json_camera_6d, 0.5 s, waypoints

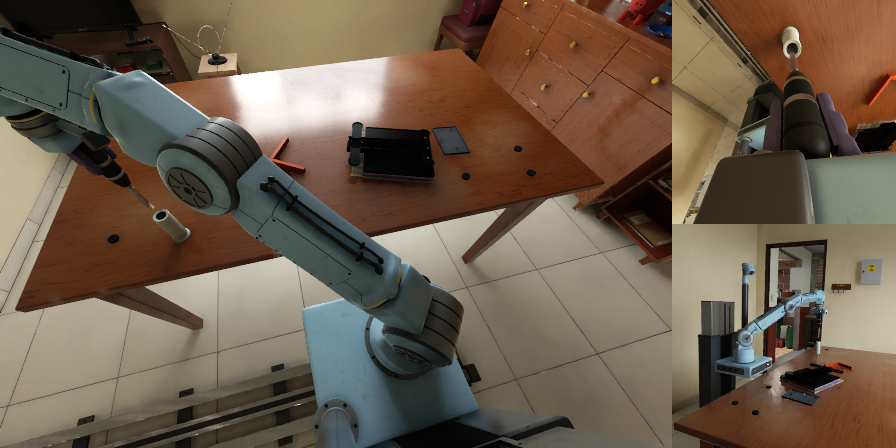R -447 -106 467, 1 54 84, 11 -84 53, 33. Base. Camera 624, 0 -54 -84
{"arm": {"position": [-0.447, -0.106, 0.467], "rotation": [-0.994, -0.086, 0.071, 0.111, -0.839, 0.533], "gripper": 0.033}, "base": [0.000, 0.000, 0.000]}

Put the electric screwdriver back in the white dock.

{"arm": {"position": [-0.446, -0.101, 0.475], "rotation": [-0.994, -0.089, 0.069, 0.112, -0.840, 0.531], "gripper": 0.000}, "base": [0.000, 0.000, 0.000]}
